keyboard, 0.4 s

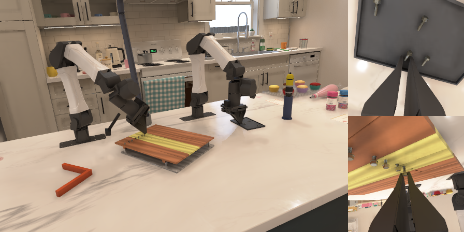R -149 354 933, 62 73 30, -44 0 90, 6. L 293 397 1101, -5 100 -2, 44 1 -90, 10. Camera 412, -2 30 95, 100 7 0

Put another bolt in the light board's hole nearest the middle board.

R> f1 x2 L> d1 s1 x10
